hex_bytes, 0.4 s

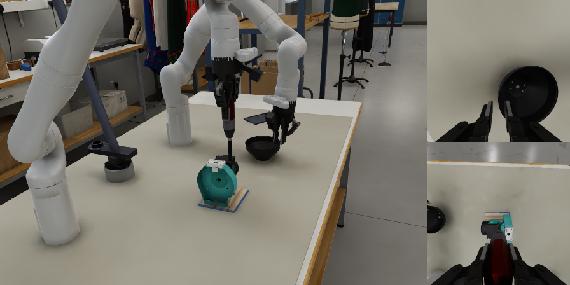R 21 315 956, 0 100 -1, -40 -1 -92, 30. L 202 505 1199, -11 99 9, -76 -14 64, 20. Camera 605, -2 39 92, 100 6 0

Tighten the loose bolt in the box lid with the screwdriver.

7F67FC829800800800FFB800800800800800800C40
